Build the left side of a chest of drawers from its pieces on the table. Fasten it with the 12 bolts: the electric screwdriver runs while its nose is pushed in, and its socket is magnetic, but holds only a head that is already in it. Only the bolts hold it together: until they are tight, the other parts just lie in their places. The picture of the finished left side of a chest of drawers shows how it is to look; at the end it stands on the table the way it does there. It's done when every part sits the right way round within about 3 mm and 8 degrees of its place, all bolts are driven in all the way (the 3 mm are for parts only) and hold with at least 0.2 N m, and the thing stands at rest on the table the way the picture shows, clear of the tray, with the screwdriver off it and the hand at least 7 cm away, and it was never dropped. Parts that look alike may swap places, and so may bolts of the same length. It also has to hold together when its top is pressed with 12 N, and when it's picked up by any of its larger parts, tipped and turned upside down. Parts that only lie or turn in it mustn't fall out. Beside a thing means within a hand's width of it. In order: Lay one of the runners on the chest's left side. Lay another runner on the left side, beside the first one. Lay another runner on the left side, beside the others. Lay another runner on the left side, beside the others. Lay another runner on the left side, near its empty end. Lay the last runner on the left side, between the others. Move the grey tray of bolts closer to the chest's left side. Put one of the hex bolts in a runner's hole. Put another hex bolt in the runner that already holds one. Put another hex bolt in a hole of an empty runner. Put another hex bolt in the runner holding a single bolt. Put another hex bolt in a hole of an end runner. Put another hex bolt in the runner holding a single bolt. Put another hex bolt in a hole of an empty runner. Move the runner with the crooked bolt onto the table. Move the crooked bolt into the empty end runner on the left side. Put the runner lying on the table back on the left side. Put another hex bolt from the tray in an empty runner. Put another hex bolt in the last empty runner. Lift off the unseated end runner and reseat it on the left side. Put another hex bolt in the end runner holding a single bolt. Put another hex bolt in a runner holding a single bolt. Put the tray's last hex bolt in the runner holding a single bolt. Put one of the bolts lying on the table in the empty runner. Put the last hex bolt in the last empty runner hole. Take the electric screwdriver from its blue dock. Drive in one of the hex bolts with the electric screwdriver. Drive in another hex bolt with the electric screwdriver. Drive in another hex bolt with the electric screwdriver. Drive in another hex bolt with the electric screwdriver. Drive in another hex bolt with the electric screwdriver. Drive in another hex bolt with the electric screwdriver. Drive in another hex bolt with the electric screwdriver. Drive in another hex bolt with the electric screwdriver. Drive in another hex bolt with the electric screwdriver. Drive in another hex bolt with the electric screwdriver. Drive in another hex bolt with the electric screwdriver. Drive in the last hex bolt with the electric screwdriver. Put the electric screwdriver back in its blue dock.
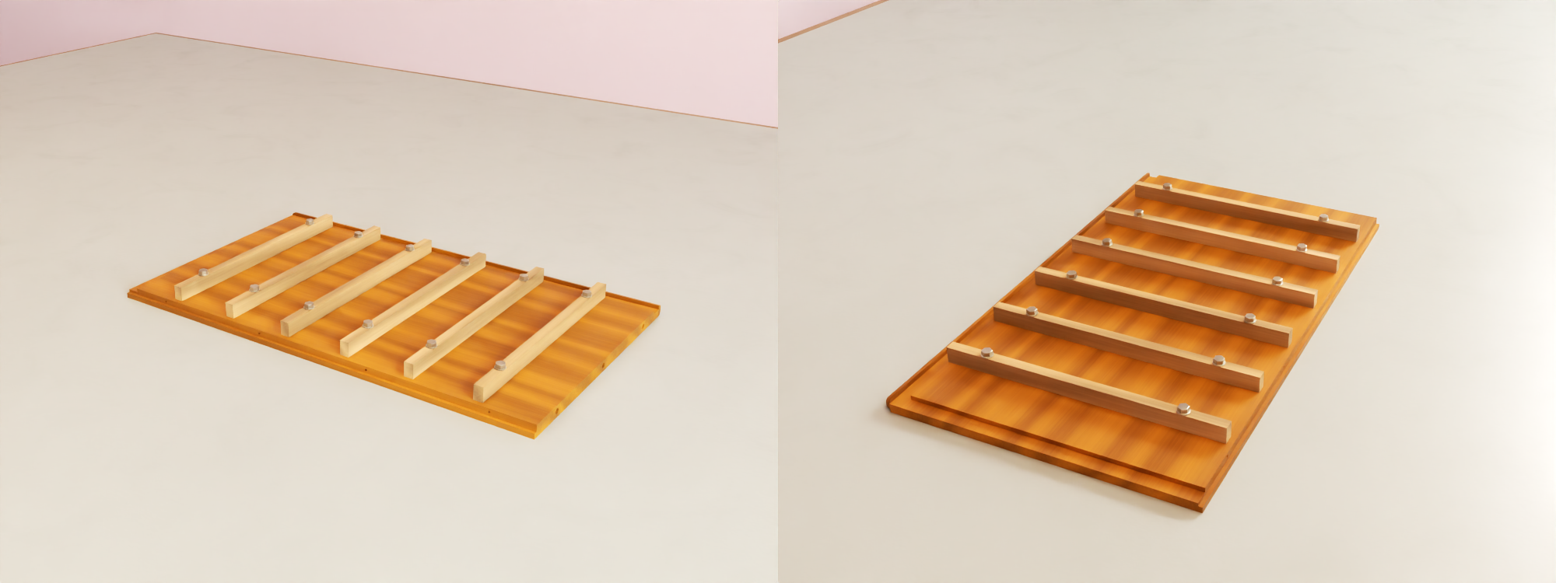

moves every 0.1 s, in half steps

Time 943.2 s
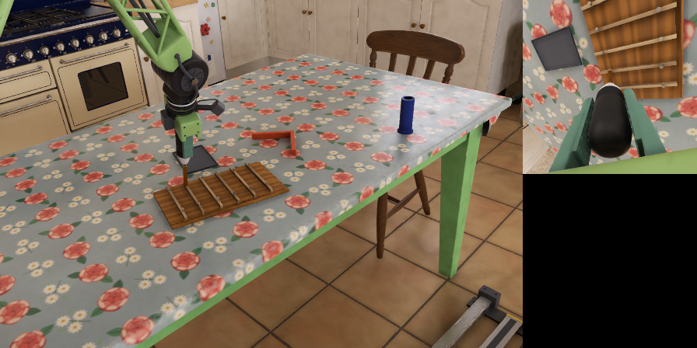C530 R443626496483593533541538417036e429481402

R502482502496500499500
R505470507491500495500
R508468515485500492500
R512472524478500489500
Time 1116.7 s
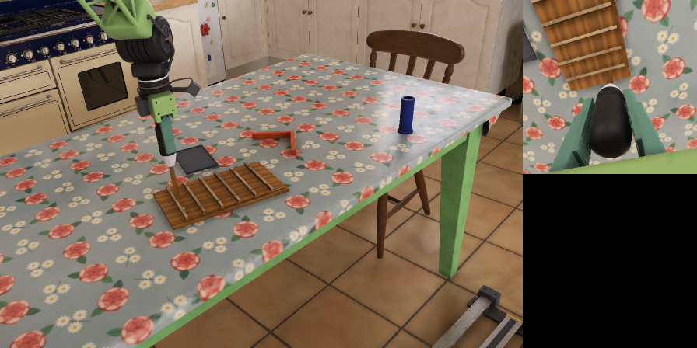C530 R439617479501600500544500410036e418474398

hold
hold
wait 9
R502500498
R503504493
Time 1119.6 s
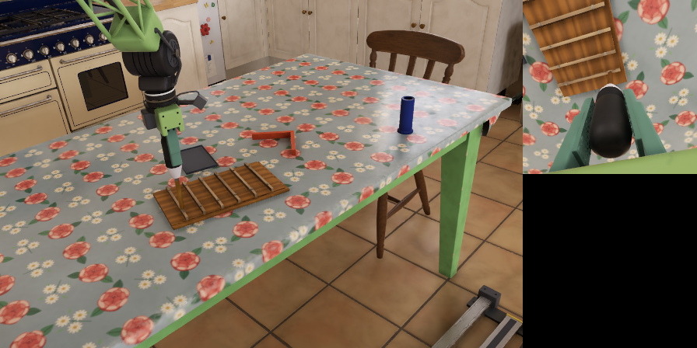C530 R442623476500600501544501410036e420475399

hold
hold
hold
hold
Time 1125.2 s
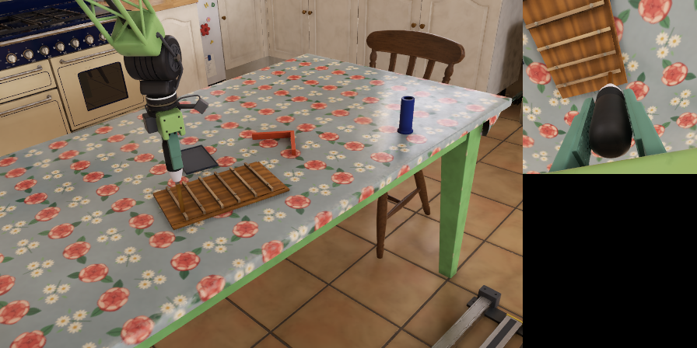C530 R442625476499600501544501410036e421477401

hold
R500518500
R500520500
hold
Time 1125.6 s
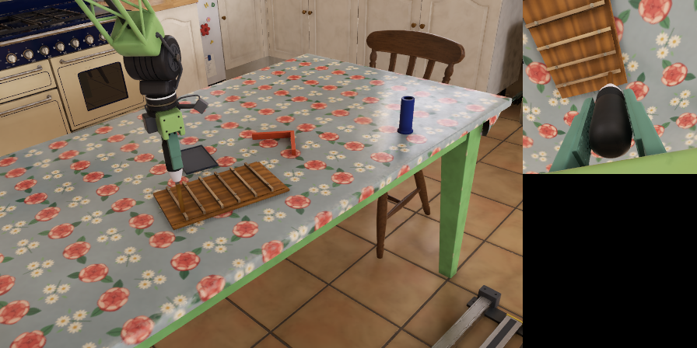C530 R441625476500600500545501410036e421477401

R500518498
hold
hold
R502518500
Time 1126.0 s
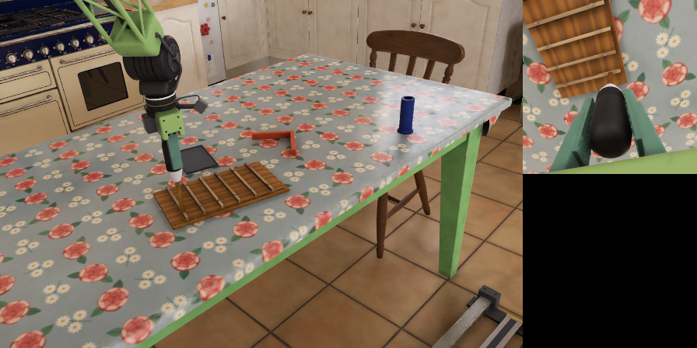C530 R441625476500600501544501410036e421477401

hold
hold
hold
R499514504495500497500
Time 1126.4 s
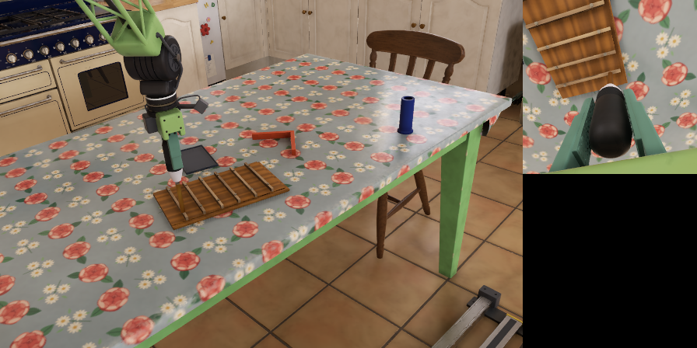C530 R442625476500600501544501410036e421477401

R496512511493500495500
R491510518487500492500
R486508525485500492500
R485510531480500491500
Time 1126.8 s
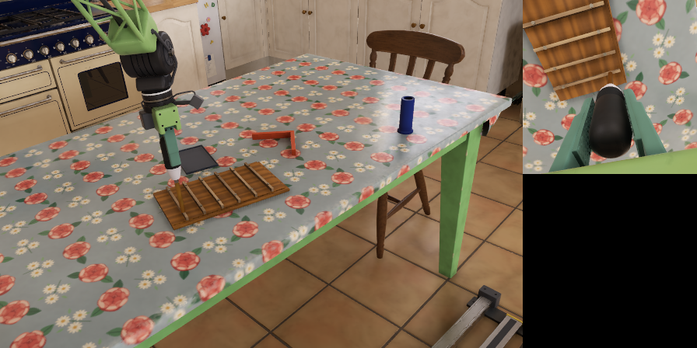C530 R440625479506599490544488411036e417481406

R485510531482500491500
R485512531485500492500
R485512531487500494500
R486512527489500496500
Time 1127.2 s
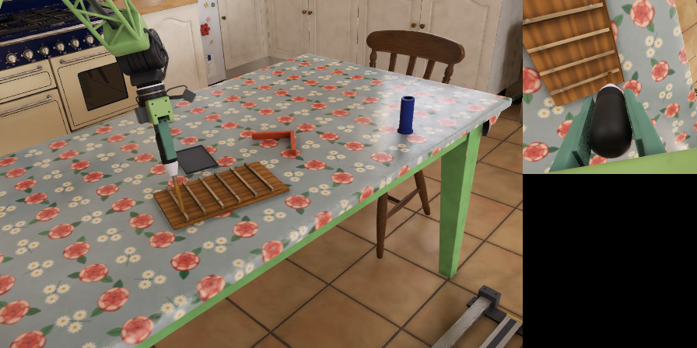C530 R437625485515595472541468415036e412491416

R489510520493500497500
R494500511500500500500
R501494504
R504482497505500503500
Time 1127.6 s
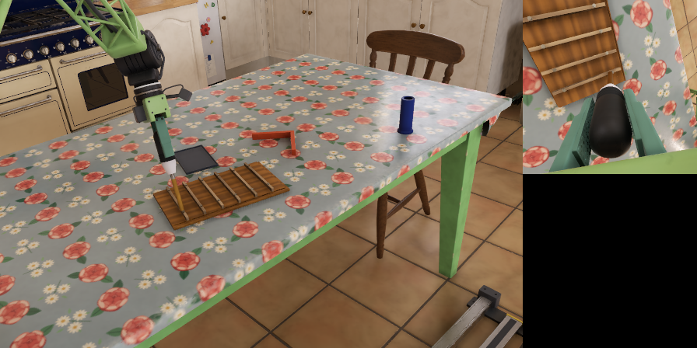C530 R436626487517593467541463416036e411494419

R503468495507500505500
R505458491515500508500
R510452484526500512500
R513450480533500517500
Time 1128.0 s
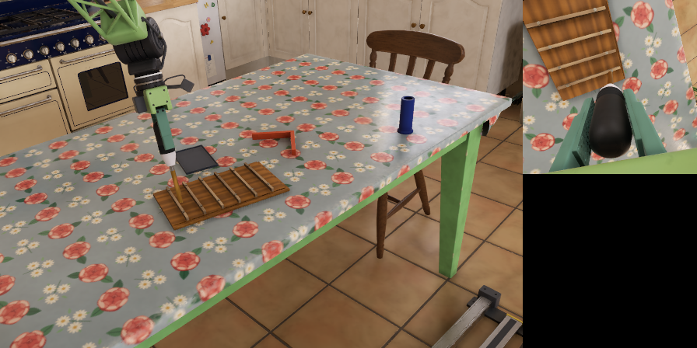C530 R437618485511597479543476413036e413485410

R513450480533500517500
R511462482527500514500
R508474485520500509500
R506486489511502506500
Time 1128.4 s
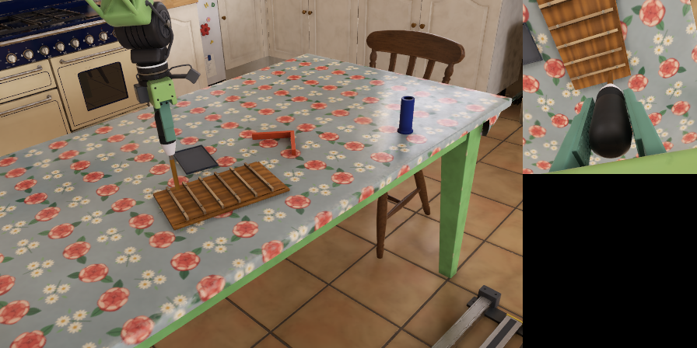C530 R439611482502600497544497410036e417473397

hold
hold
hold
hold
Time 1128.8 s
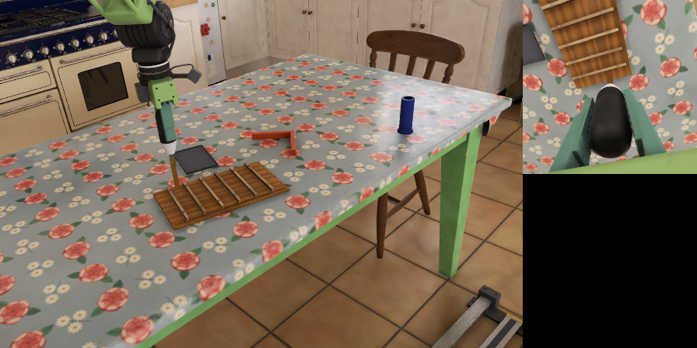C530 R440610481500600501543501410036e418471395

hold
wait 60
B502499500
B506495498
B513491496
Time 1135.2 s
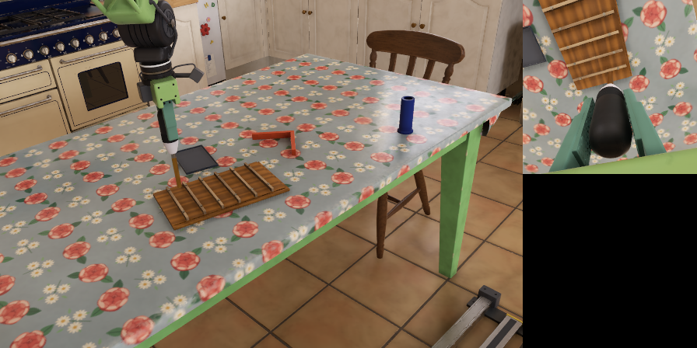C530 R441610481500600501543501410036e419472396

B521487494
R498500502 B527482493
B533478492
B538474490
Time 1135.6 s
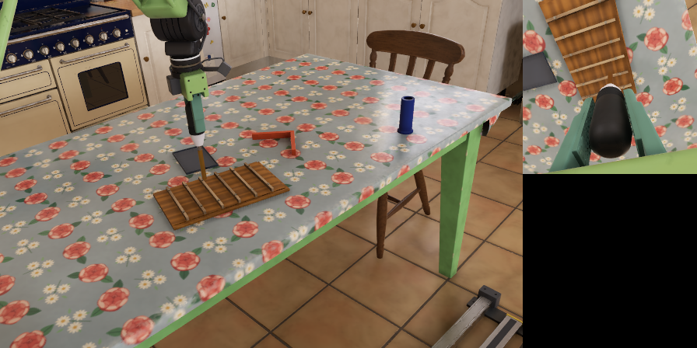C530 R457610490500600501541501409036e431471404

B544471489
B549470487
B553467486
B556465485
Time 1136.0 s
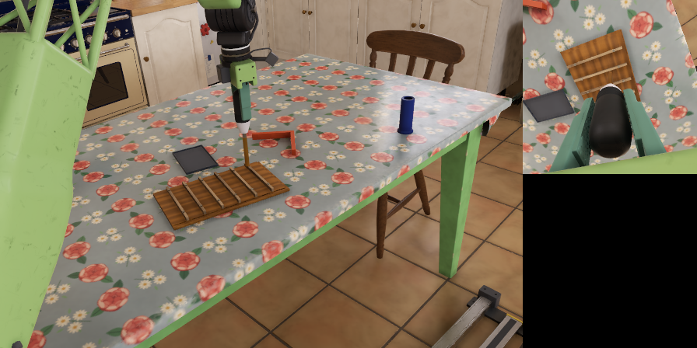C530 R485610504500600501538501407036e454472419

B559464485
B562464485
B564465484
B564465483
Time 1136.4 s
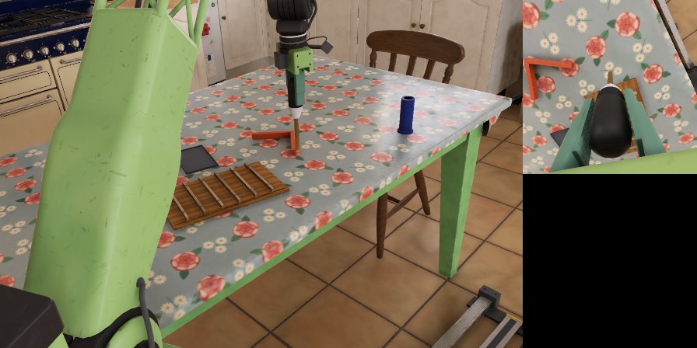C530 R517610521500600501533501406036e482471437

B563466484
B562467485
B560469485
B558472486
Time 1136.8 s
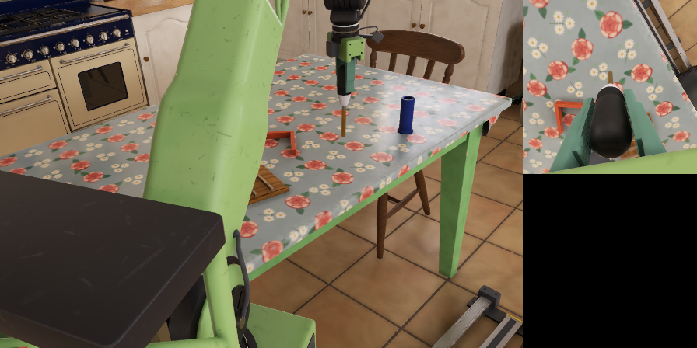C530 R549610537500600501529501404036e511472454

B555475487
B550477488
B544479489
B539482490
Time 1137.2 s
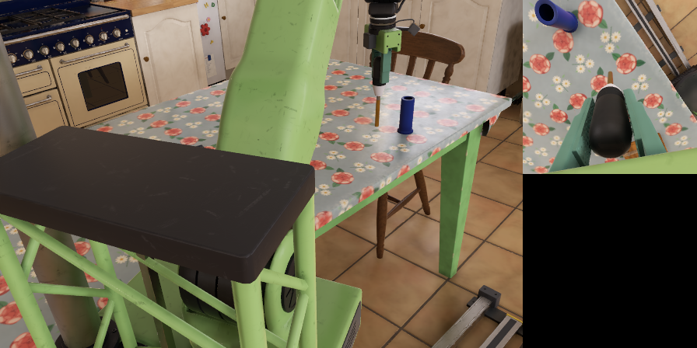C530 R573610549500600501526501403036e533472468

B533486492
B526489494
B519492495
B512495497
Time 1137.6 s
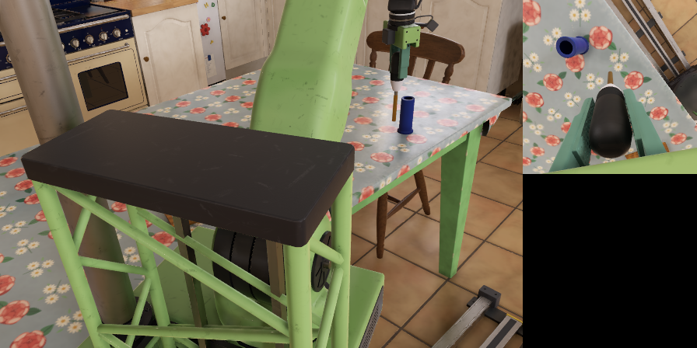C530 R585610555500600501524501403036e545472475

hold
hold
hold
hold
hold
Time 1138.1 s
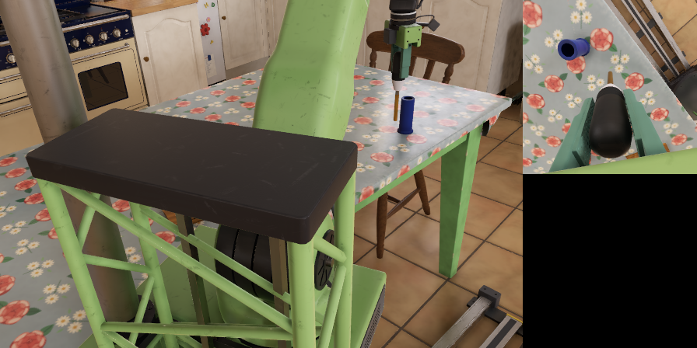C530 R585610555500600501524501403036e546472476

hold
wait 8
R505492505
R510484515
R519472529500502500500
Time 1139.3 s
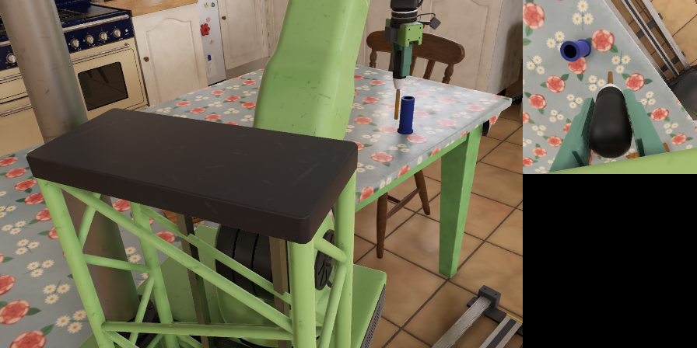C530 R586609556500600500524500403036e546472476

R527460542500504500500
R535452555500504500500
R541448566500504500500
R538460563500504500500
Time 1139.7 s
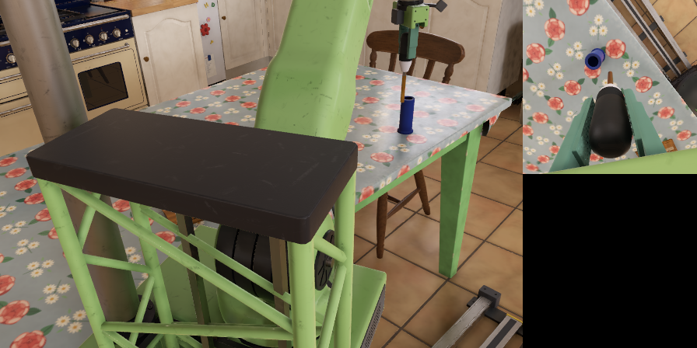C530 R592601565500600500521500402036e549476480

R532478550500504498500
R521502531
R511526517
R507548505502500500500
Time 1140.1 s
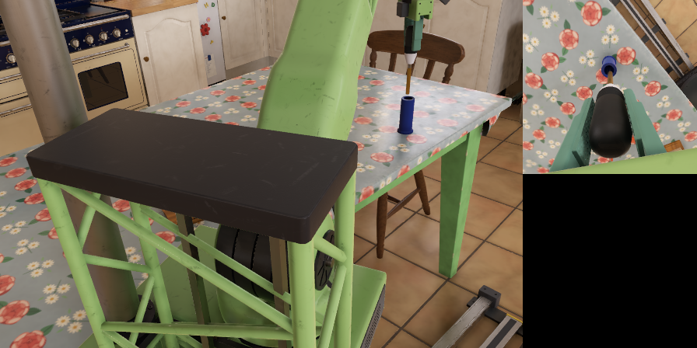C530 R598599575501600500519500402036e552481485

R504560499
R502570500
R500576502
R500568502
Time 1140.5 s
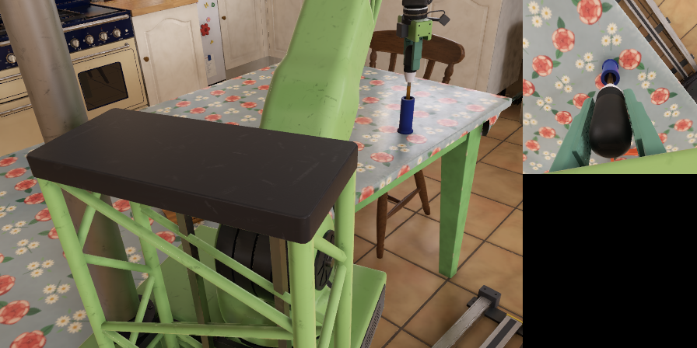C530 R599612575501600500519500402036e554487489

R498558500
R500542500
R502530500
R502520500
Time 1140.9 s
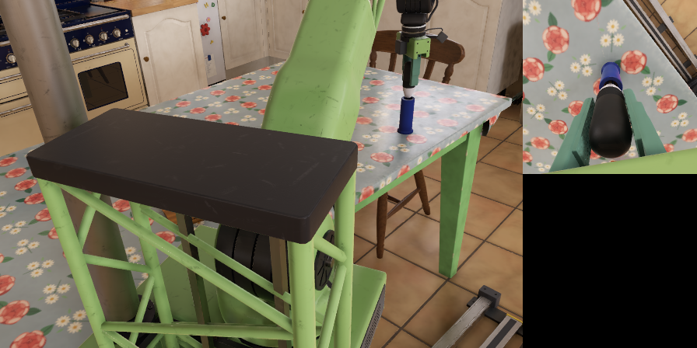C530 R599624575501600500519500402036e556492493

R500514498
R502508498
hold
R502500500
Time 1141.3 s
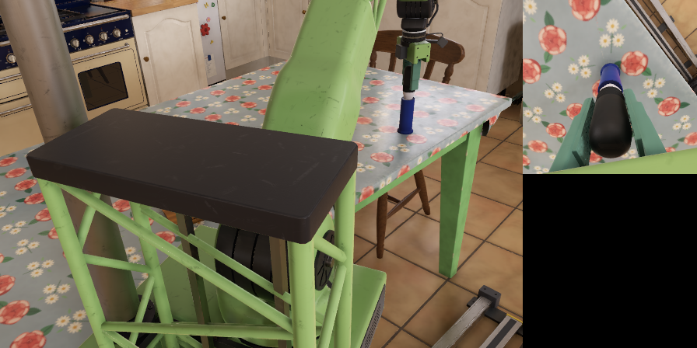C530 R599627575500600500519500402036e557493494

hold
hold
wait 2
R502502500500500500524
hold
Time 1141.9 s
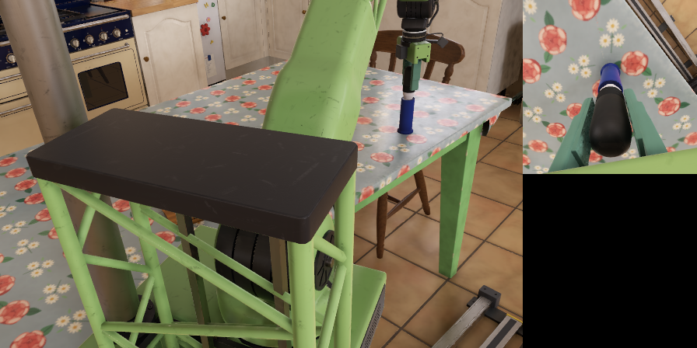C530 R599627575500600501519501402044e557493494

R500500500
hold
hold
R500496500
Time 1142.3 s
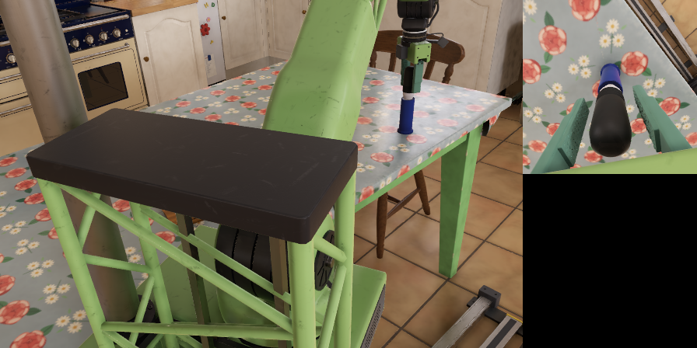C530 R599627575500600501519501402060e557493494

R498486500
R500470500
R502454500
R502432502
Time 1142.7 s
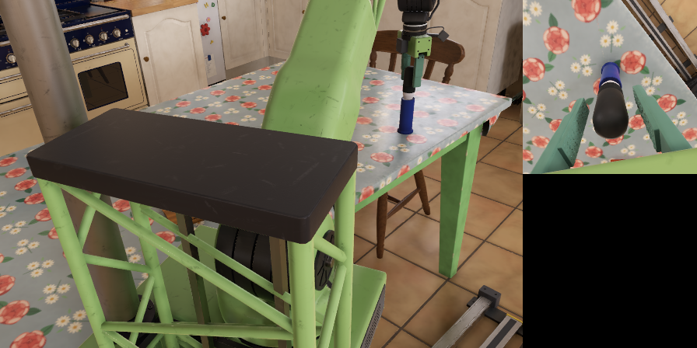C530 R599623575500600501519501402060e556490492

R501418504
R498414502
R498424500
R498446500
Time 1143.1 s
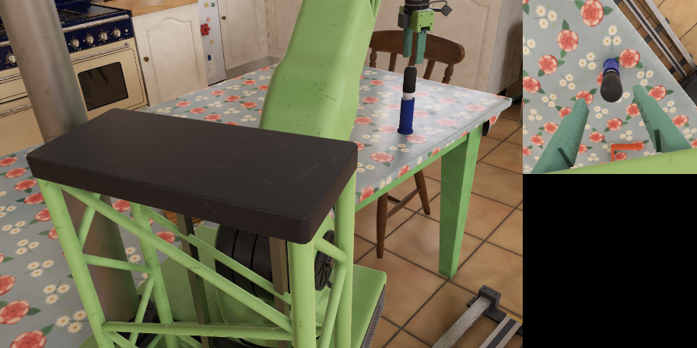C530 R599604575500600501519501402060e553483486

R500468500
R500488500
R500496500
hold
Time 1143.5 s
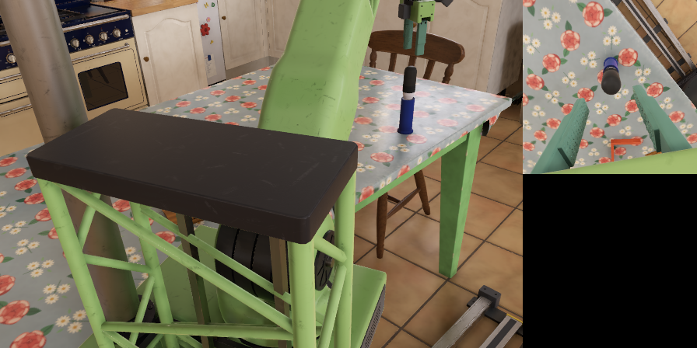C530 R599600575500600501519501402060e552482485

hold
hold
hold
hold
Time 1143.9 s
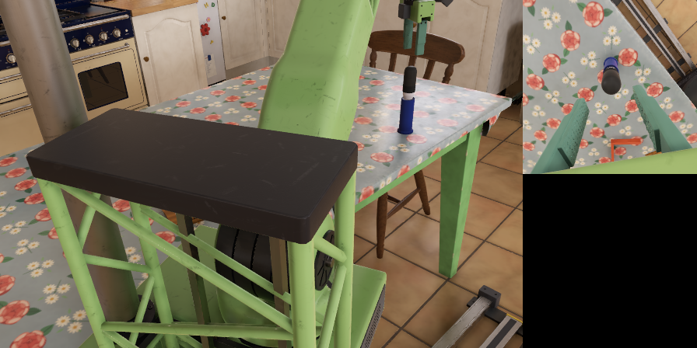C530 R599600575500600501519501402060e552482485

hold
hold
hold
hold
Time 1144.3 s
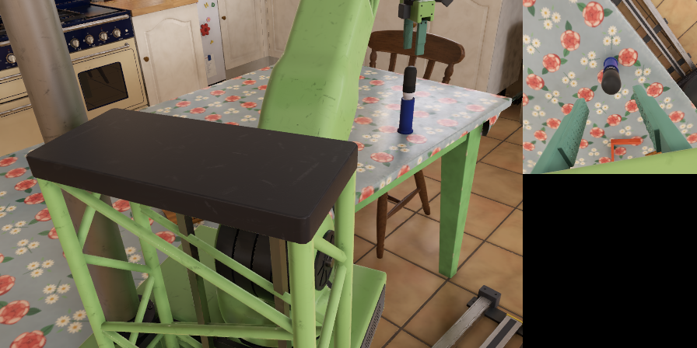C530 R599600575500600501519501402060e552482485

done
